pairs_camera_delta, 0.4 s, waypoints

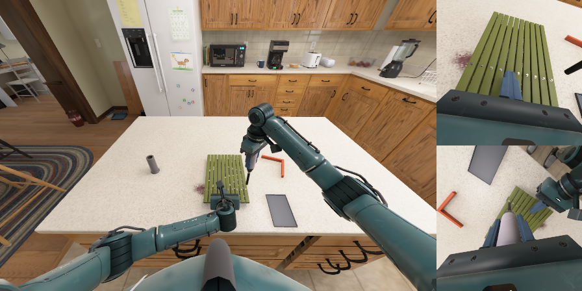R 131 68 578, 0 78 63, -71 44 -55, 34. L 26 212 667, 0 -8 100, 100 0 0, 0. Base. Head 0 39. Camera 634, 0 -78 -63

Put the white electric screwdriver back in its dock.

R: position x=+0 y=-1 z=+0 grip=-33 | L: position x=-1 y=+5 z=+3 rotation rx=-0.8 ry=-0.2 rz=+0.1 | head pan=-0.1 tilt=+0.0
